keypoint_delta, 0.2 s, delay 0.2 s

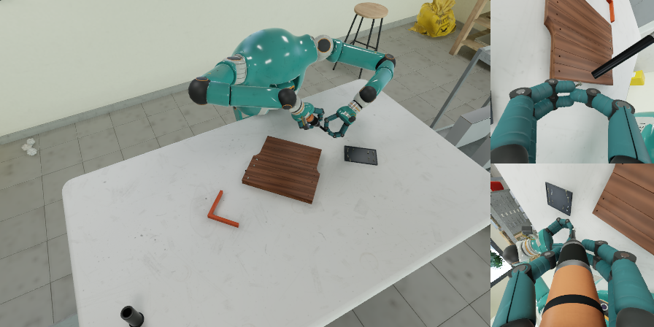R 277 841 926, 60 74 31, -78 63 -1, 26, tips 0 -22 145, 12 21 146, -12 20 146. L 361 961 974, -66 67 -33, -75 -58 33, 0, tips 0 5 128, 12 -4 130, -12 -4 129. Base. Camera 1065, -1 77 64, 100 1 0

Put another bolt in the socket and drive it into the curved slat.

R509510505488510500512492498t500516494i500487496m500489496 L500500500t500499499i500501500m500501499
